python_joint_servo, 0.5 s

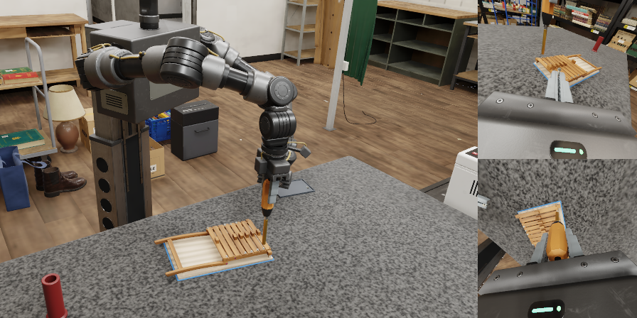R joints 107 13 -126 71 -67 26 -85, 629 -209 213, -2 -3 -100, 78 -62 0, 31. L joints 60 27 -107 83 14 20 -118, 540 -29 100, 17 -97 -16, -98 -18 0, 2. Torso joints 744. Base. Camera 1051 -1158 829, -43 79 -44, 86 50 5
right.servo_j([1.875, 0.231, -2.194, 1.232, -1.170, 0.461, -1.478])
right.gripper.move(0.031)
left.servo_j([1.052, 0.470, -1.863, 1.455, 0.246, 0.349, -2.063])
left.gripper.move(0.002)
torso.move(0.744)
base.move(0.000, 0.000, 0.000)

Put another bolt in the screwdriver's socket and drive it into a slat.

right.servo_j([1.884, 0.259, -2.188, 1.271, -1.171, 0.446, -1.470])
right.gripper.move(0.000)
left.servo_j([1.052, 0.470, -1.863, 1.457, 0.246, 0.347, -2.064])
left.gripper.move(0.003)
